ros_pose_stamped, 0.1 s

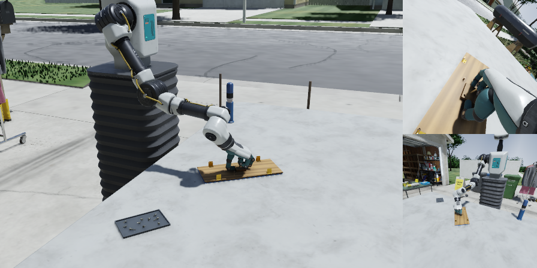R 558 -178 8, -4 9 -100, 79 62 2, 22, tips 16 22 106, 17 72 107, 6 45 63, -10 43 56, -22 42 51. Base. Camera 1028 -1511 692, -40 84 -35, 91 42 -1
pose: {position: {x: 0.5578, y: -0.1778, z: 0.0077}, orientation: {x: -0.436, y: -0.899, z: -0.031, w: 0.037}}
gripper: {position: 0.0217}
thumb: {thumb_x: 0.0160, thumb_y: 0.0219, thumb_z: 0.1059}
index: {index_x: 0.0167, index_y: 0.0724, index_z: 0.1068}
middle: {middle_x: 0.0063, middle_y: 0.0450, middle_z: 0.0628}
ring: {ring_x: -0.0100, ring_y: 0.0431, ring_z: 0.0559}
little: {little_x: -0.0217, little_y: 0.0421, little_z: 0.0506}
base: {forward: 0.0000, left: 0.0000, turn_left: 0.000}

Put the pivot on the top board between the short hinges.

pose: {position: {x: 0.5573, y: -0.1768, z: 0.0042}, orientation: {x: -0.436, y: -0.899, z: -0.031, w: 0.037}}
gripper: {position: 0.0065}
thumb: {thumb_x: 0.0166, thumb_y: 0.0299, thumb_z: 0.1041}
index: {index_x: 0.0178, index_y: 0.0646, index_z: 0.1044}
middle: {middle_x: 0.0064, middle_y: 0.0447, middle_z: 0.0629}
ring: {ring_x: -0.0101, ring_y: 0.0433, ring_z: 0.0557}
little: {little_x: -0.0211, little_y: 0.0417, little_z: 0.0510}
base: {forward: -0.0001, left: 0.0001, turn_left: 0.000}
